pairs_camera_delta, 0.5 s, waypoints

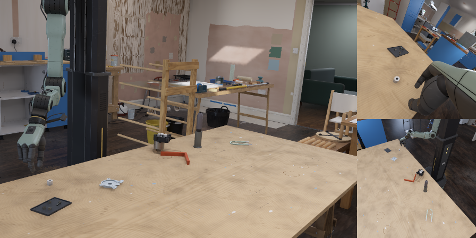R -563 185 1535, 2 98 20, -17 20 -96, 19, tips 19 29 148, 20 83 150, 8 52 89, -13 48 79. Base. Camera 615, 7 -97 -22

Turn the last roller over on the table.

position x=+40 y=+10 z=-28 rotation rx=+0.6 ry=-1.9 rz=+3.9 grip=+1 thumb thumb_x=+0 thumb_y=+1 thumb_z=+0 index index_x=+0 index_y=+0 index_z=+0 middle middle_x=+0 middle_y=+0 middle_z=+0 ring ring_x=+0 ring_y=+0 ring_z=+0 | base forward=+0 left=+0 turn_left=+0.0
